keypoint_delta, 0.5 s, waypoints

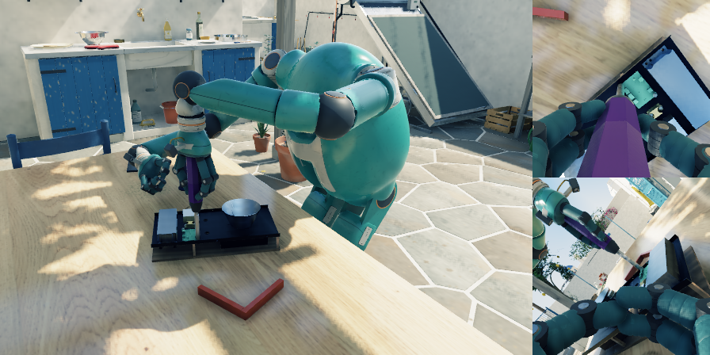R -284 479 1086, 52 -2 -86, -54 77 -34, 0, tips 0 -5 128, 12 5 129, -12 4 130. L -159 416 888, -1 100 -2, -84 1 54, 22, tips 0 19 145, 12 -21 146, -12 -19 146. Base. Camera 590, 1 39 92, 100 -1 0

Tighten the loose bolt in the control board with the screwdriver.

R500500500t500502499i500499499m500499499 L500505500512501492488501508t500483493i500515495m500511496
